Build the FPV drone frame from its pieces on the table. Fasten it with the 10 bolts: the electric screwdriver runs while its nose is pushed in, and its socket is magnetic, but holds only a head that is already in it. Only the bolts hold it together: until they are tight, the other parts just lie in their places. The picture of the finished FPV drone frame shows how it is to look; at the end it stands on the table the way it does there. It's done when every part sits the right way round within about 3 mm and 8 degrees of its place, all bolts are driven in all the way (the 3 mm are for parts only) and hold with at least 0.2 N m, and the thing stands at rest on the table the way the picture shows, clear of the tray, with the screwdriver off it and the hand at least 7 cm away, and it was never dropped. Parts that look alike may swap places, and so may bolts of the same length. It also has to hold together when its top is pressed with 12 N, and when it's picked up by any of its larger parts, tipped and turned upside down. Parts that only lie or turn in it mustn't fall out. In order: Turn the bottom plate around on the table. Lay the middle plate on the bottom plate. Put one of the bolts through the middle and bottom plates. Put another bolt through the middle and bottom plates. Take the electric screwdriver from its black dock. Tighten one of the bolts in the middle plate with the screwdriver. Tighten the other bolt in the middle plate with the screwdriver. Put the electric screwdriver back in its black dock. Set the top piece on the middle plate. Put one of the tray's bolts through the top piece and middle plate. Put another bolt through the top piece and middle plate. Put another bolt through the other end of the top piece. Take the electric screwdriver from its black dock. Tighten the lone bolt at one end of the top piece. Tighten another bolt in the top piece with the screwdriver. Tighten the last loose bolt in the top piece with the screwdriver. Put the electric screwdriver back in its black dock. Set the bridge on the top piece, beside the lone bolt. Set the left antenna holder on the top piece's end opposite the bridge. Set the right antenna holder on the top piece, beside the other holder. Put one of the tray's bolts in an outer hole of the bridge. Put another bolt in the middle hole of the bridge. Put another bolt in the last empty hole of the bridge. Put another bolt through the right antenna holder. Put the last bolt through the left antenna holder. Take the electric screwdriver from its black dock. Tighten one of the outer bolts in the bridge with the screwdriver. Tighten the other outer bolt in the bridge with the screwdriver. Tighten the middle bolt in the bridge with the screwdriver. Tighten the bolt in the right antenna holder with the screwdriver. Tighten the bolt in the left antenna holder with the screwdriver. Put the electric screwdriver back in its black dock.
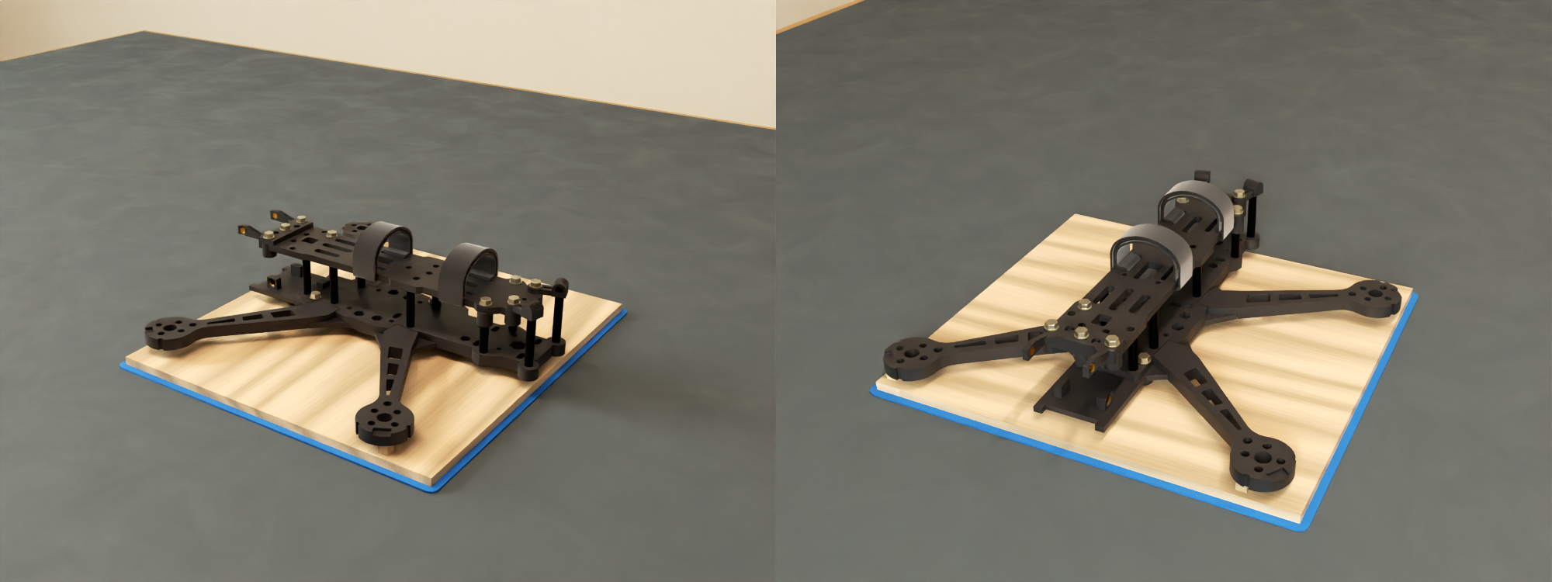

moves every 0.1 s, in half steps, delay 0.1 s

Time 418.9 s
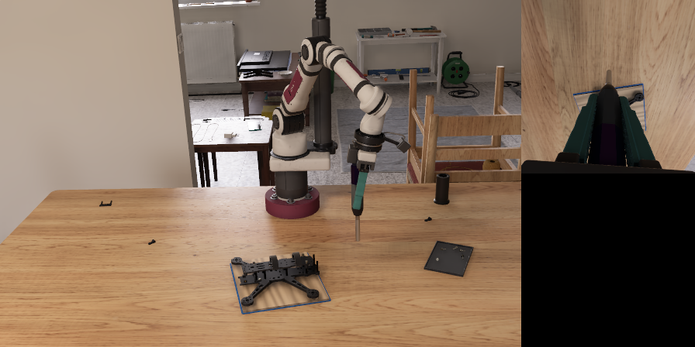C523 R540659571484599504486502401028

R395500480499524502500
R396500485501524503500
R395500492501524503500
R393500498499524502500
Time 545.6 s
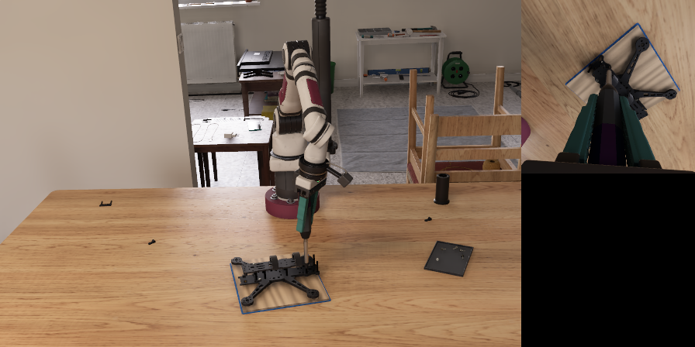C523 R514672571485598511444501417028

hold
hold
hold
hold
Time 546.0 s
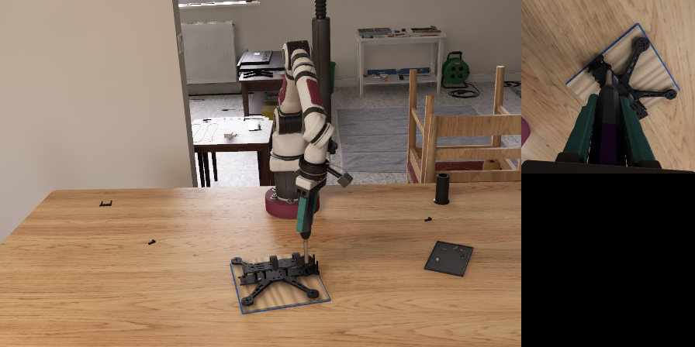C523 R514672571485598511444501417028

R500506500
hold
hold
hold
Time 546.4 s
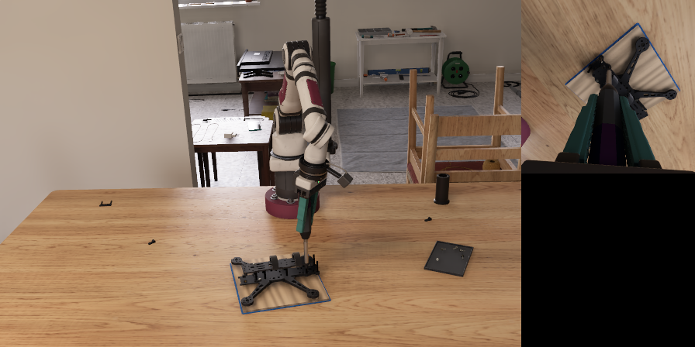C523 R514672571485598511444501417028

hold
R500506500
hold
hold
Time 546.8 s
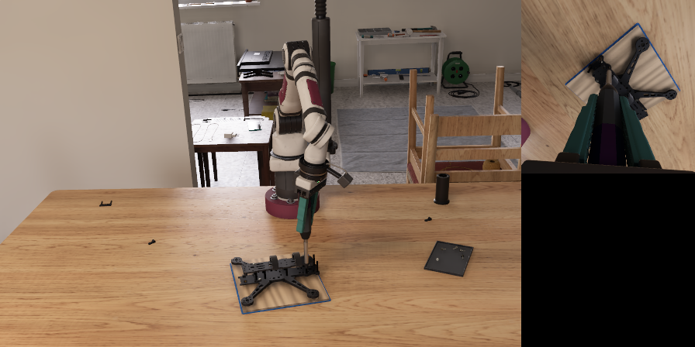C523 R514672571485598511444501417028

hold
hold
R500506500
hold
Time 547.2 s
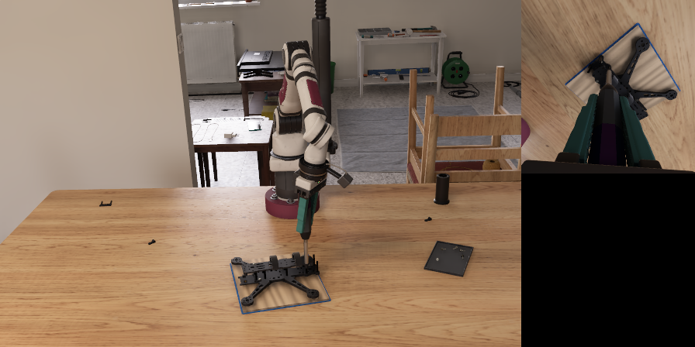C523 R514672571485598511444501417028

hold
hold
hold
R500506500
